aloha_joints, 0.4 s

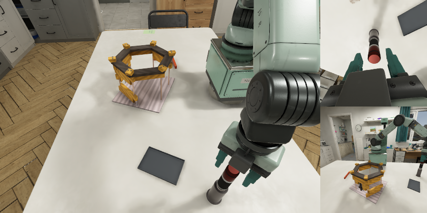R joints -56 48 19 81 -17 53 35, 217 498 206, -1 1 -100, 70 -71 -1, 56. Camera 395 648 584, -4 -70 -72, -100 7 -1
[-0.971, 0.846, 0.333, 1.422, -0.304, 0.922, 0.606, 0.60]

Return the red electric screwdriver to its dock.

[-0.964, 0.790, 0.347, 1.399, -0.283, 1.002, 0.591, 0.60]
